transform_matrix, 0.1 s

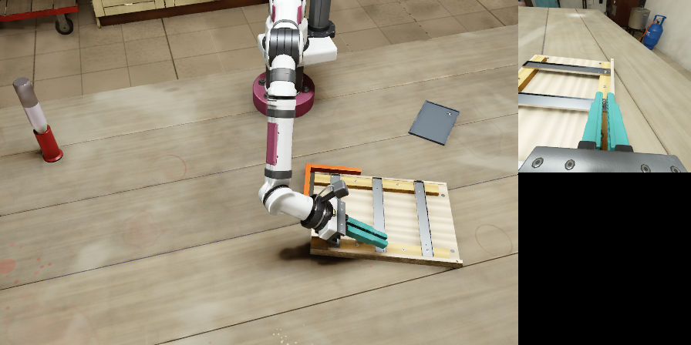R 536 43 807, 33 83 -45, 93 -37 0, 6. Camera 1045 -352 1668, -65 18 -74, 26 97 0
matrix: 0.163 0.931 0.326 0.536 0.425 -0.365 0.829 0.043 0.891 0.003 -0.455 0.807; gripper: 0.006

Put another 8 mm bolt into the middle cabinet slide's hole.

matrix: 0.163 0.931 0.327 0.537 0.425 -0.366 0.828 0.046 0.891 0.004 -0.455 0.799; gripper: 0.004
